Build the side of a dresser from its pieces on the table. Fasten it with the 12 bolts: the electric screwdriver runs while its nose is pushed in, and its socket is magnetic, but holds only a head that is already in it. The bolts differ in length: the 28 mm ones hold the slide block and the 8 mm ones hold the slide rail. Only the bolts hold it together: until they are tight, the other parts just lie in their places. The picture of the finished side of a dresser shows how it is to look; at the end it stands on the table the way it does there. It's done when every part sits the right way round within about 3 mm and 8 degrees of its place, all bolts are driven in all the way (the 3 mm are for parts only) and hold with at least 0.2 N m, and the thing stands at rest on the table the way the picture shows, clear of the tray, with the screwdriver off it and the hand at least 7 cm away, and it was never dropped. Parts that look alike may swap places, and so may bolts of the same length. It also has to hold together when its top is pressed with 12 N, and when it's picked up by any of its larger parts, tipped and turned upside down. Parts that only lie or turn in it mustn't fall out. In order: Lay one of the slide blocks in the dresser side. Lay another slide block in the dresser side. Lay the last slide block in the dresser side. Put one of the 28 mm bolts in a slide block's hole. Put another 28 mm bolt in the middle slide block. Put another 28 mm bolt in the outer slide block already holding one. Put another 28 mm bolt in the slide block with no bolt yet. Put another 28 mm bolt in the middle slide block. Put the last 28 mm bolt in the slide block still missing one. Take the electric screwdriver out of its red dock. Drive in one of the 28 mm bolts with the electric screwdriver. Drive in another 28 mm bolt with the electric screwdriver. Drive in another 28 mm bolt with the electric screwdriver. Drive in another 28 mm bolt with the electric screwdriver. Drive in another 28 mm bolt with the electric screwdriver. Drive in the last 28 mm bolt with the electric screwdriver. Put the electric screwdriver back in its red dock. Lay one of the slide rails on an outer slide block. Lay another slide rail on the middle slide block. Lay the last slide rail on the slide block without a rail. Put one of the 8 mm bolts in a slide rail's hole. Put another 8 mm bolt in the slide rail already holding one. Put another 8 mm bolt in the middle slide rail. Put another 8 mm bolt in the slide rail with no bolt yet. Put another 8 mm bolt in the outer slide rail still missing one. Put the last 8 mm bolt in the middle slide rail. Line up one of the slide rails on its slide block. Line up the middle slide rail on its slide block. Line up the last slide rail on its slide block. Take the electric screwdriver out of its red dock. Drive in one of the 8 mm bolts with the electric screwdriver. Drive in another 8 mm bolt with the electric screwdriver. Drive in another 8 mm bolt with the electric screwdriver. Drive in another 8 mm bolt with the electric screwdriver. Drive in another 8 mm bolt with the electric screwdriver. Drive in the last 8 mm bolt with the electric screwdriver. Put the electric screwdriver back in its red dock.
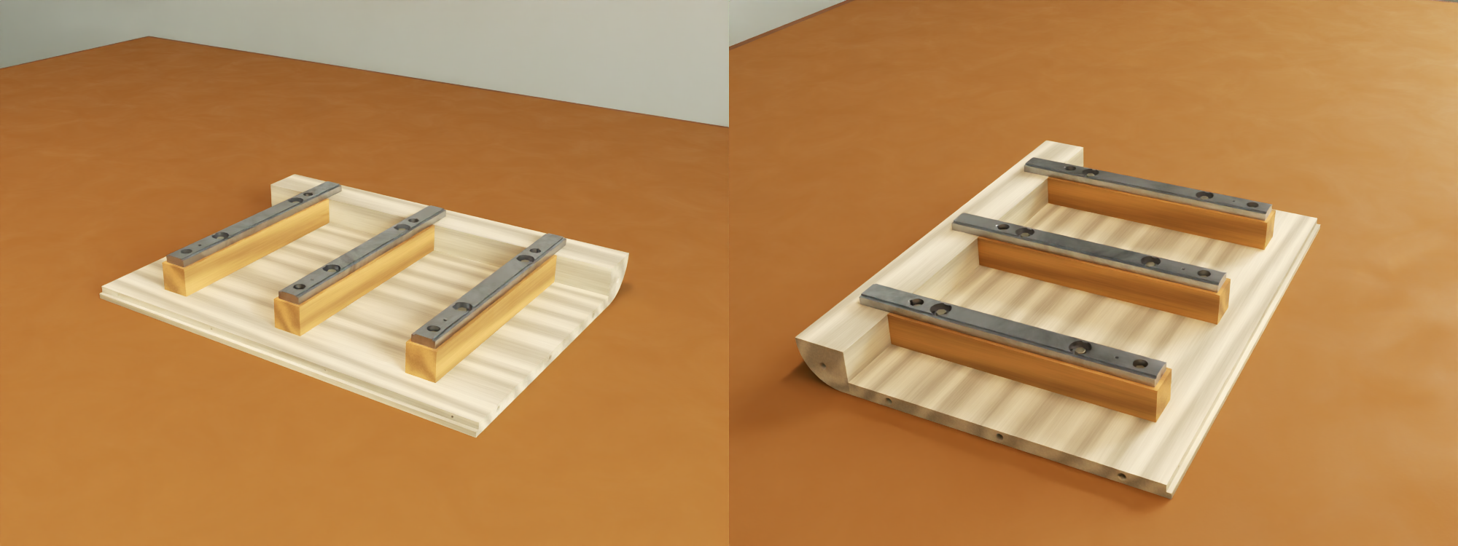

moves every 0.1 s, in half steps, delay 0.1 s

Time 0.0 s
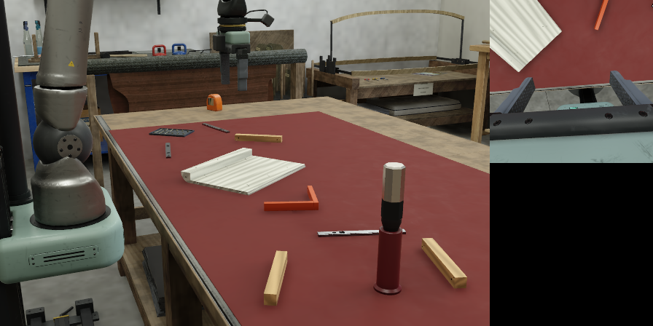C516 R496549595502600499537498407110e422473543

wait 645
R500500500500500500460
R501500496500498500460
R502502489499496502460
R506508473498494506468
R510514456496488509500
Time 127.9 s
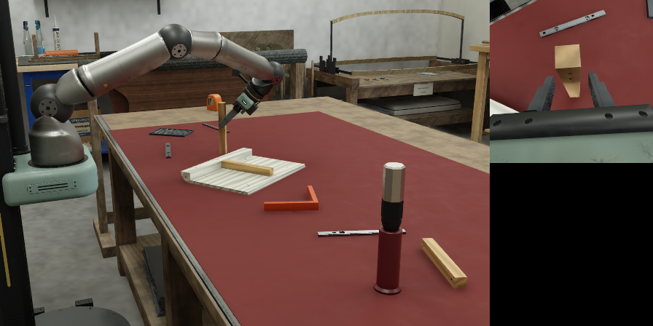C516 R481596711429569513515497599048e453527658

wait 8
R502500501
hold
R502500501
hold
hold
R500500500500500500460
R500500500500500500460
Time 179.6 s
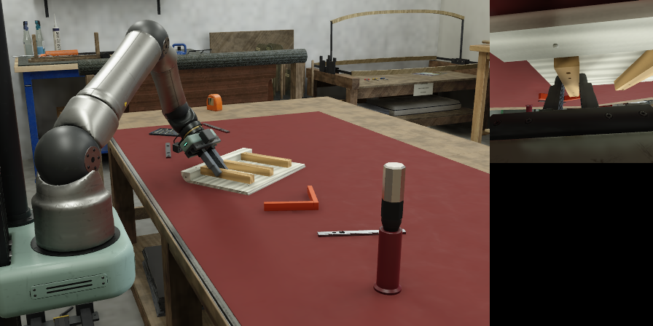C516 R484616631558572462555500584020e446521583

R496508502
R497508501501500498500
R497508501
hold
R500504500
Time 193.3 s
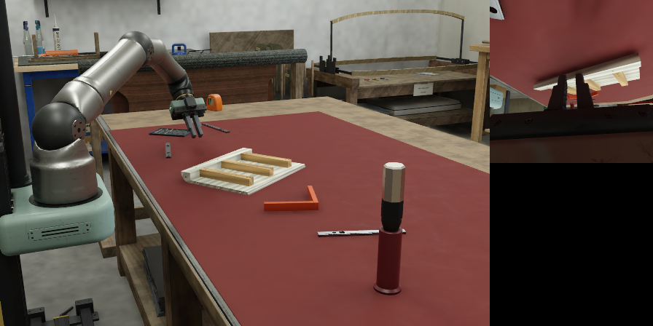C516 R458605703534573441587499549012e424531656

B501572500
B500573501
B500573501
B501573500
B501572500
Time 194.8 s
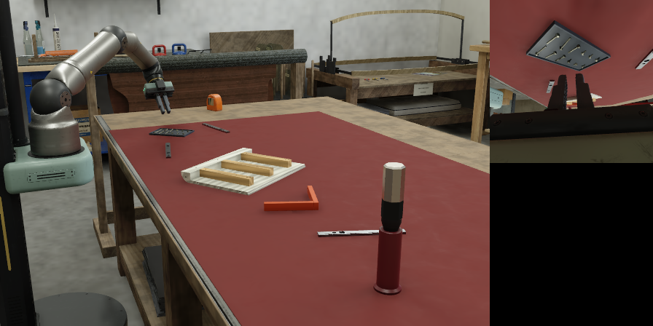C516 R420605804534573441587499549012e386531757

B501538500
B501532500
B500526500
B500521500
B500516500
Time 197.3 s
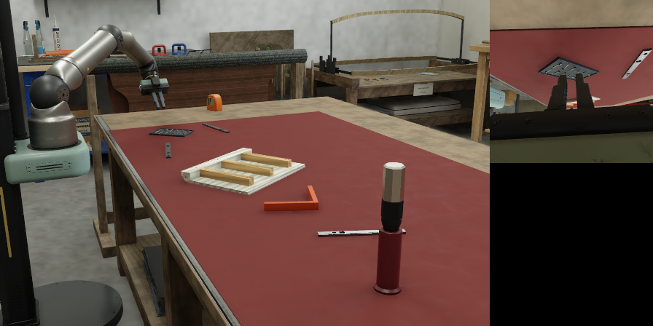C516 R415605821531573439589499545012e381530774

R515502469502526501500
R517506463502530501500
R520508458502534501500
R522512457502534501500
R523514458502534501500
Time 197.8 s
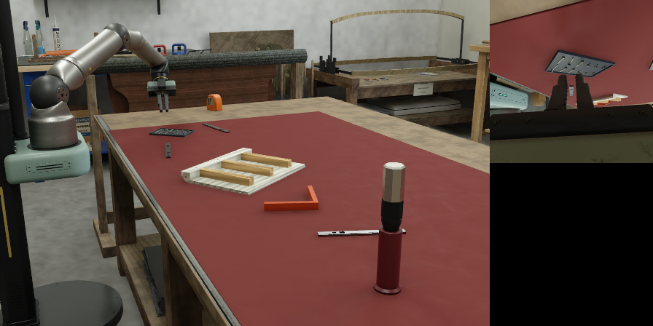C516 R420606811512574434598499518012e388529770

R523516458502536501500
R522520457502536501500
R520522458502532501500
R519526464500528500500
R516530472500526500500
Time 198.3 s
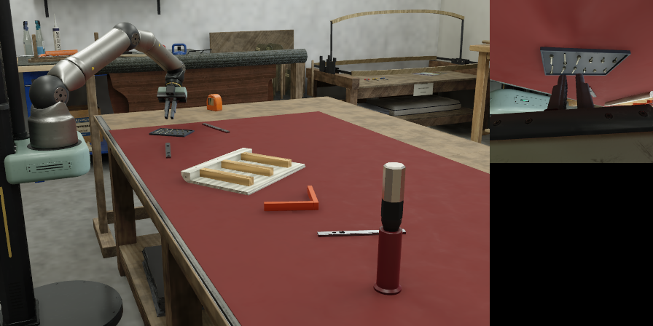C516 R426612800491575434599500486012e398529765

R511528481503518499500
R506522487503510499500
R503514492
R501508498500502500500
hold
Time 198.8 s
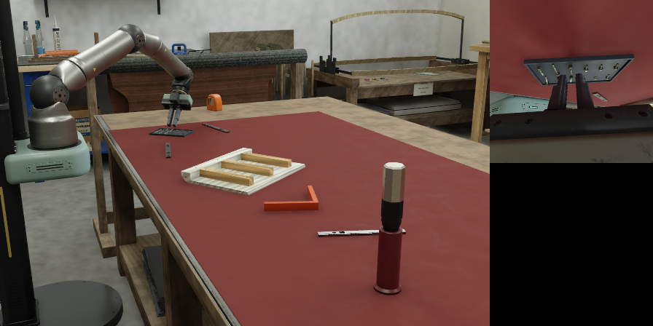C516 R428617797485576436597500477012e401530763

hold
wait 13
R500504500
R502508501
R502512501
R500514500
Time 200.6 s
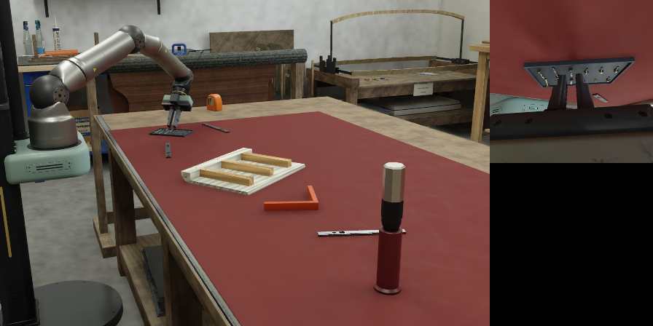C516 R428619798485576436597500477012e401532764

R500512500
R500506500
R500502500
R500500500500500500488
hold
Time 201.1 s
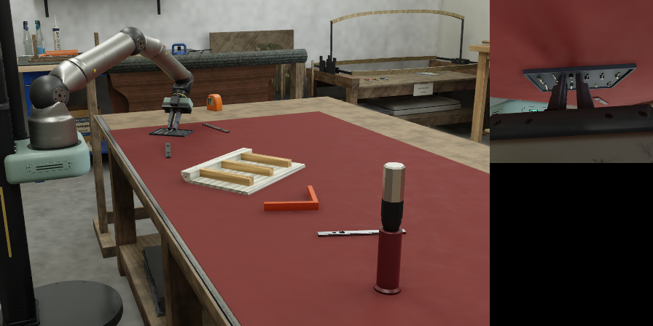C516 R428621798485576436597500477007e401533764

hold
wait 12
R500496500
R501490498
R504484493
R512478482506500499500
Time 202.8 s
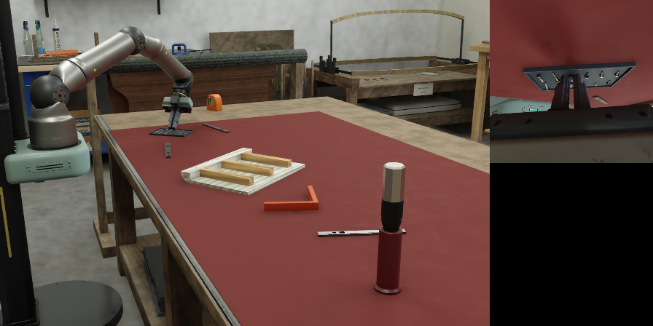C516 R428619797485576436597500477006e401531763

R523472469509502497500
R535470454515504496500
R549476441519506496500
R555478428521506494500
R558482423522506493500
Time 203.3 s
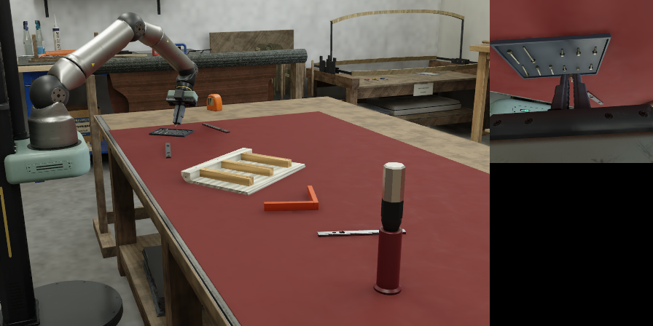C516 R437612785486584447596500473006e405515749

R559484422524506492500
R560486420524506492500
R559486422524504492500
R558488423523504491500
R559488422524506489500
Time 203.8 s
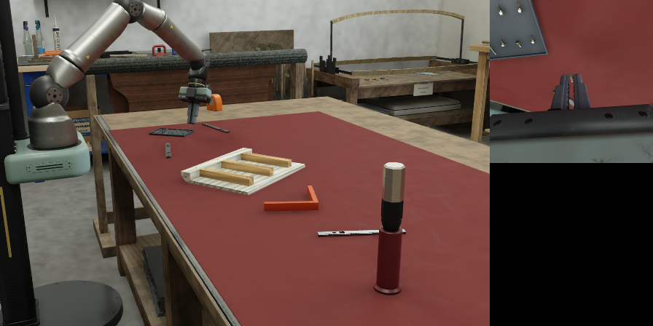C516 R453608764490594468595499468006e407501729

R558490423524506489500
R560490424523506491500
R560492424523506491500
R561492423524506489500
R562492421524506489500
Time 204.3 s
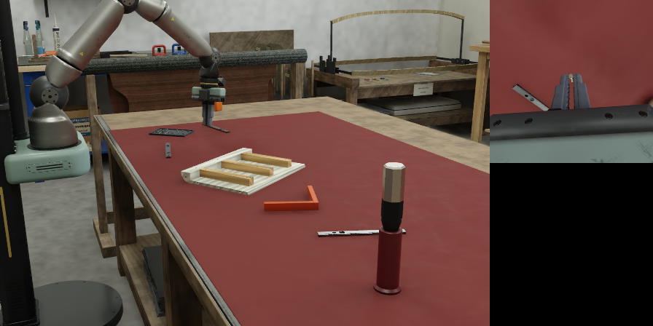C516 R470605743498599490593498463006e408494710

R562494421524506489500
R560494420524506489500
R561494418522506488500
R563496419522506488500
R560498420522506488500
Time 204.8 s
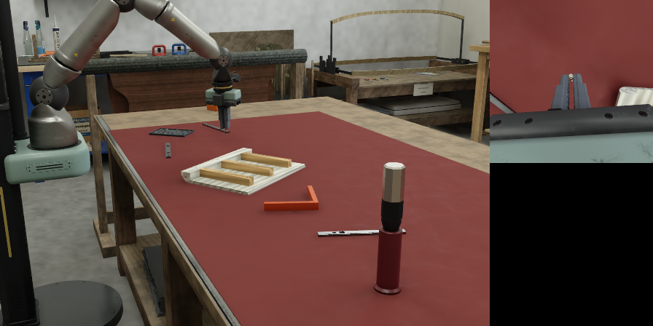C516 R487603721508599512590498457006e412495691

R559496422523504487500
R559496422523504487500
R560498420523506487500
R560498420523506487500
R560498420523506487500
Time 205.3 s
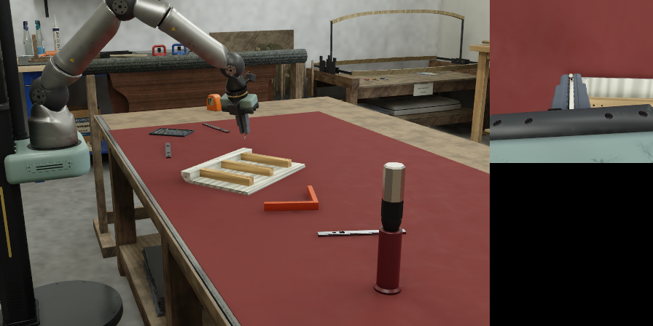C516 R504602699521592532588497452006e416503670

R562500421523506487500
R562502421523506487500
R560504420522506486500
R560508420522506486500
R555514428521506487500
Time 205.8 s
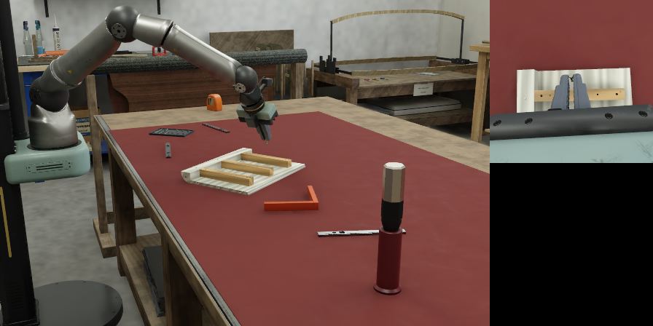C516 R520602677534580549585497447006e421520650

R547518437517506489500
R533518457511504491500
R520518473507502493500
R509514487
R503508495
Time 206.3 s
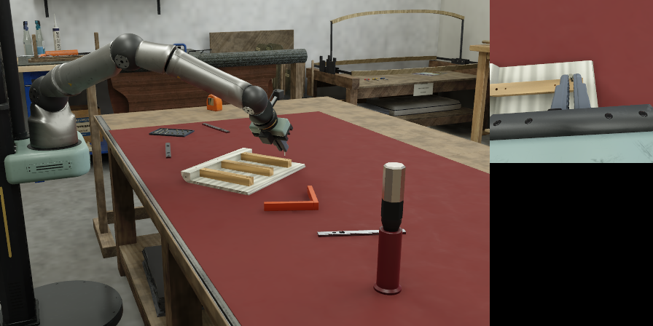C516 R530606664542571557583497444006e424533643

hold
hold
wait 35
R500502500
hold
R498504499
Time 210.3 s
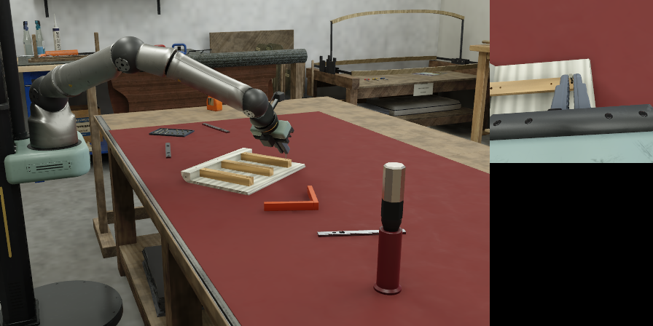C516 R530607664542571557582497444006e424534643

R498504499
R500506500
R500508500
R500508500
R500508500
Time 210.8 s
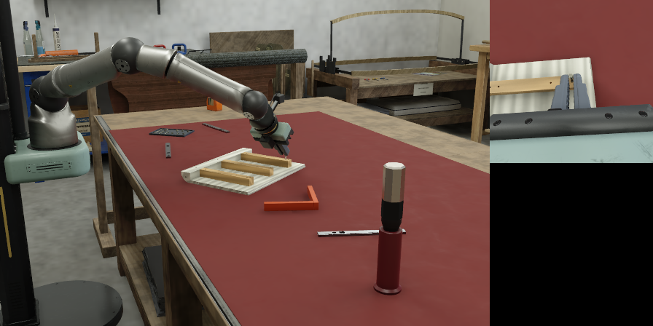C516 R530609664542571557582497444006e424535643

R500510500
R500510500
R500510500
R500508500
R500506500
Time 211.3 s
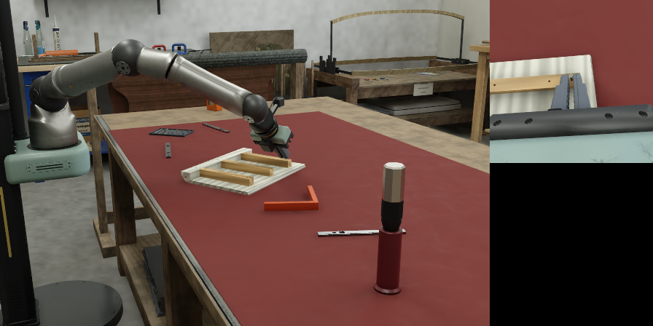C516 R530611664542571557582497444006e425536642

hold
hold
R500500500
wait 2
R500500500500500500515
R500500500500500500506
hold
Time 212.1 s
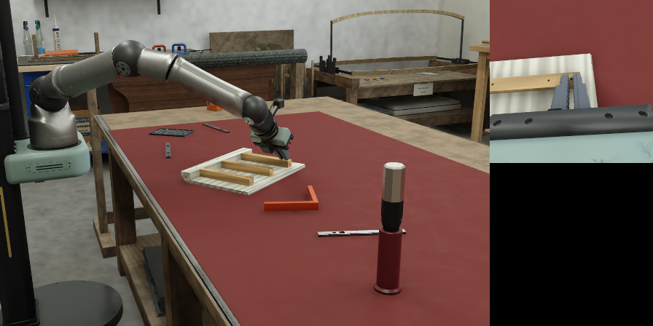C516 R530612664542571557582497444021e425536642

hold
R500500500500500500506
R500496500
R500490500
R500488500
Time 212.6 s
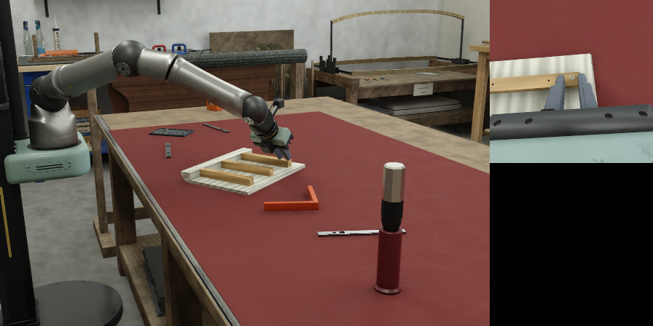C516 R530611664542571557582497444018e425536642

R500492500
R500496500
hold
hold
hold
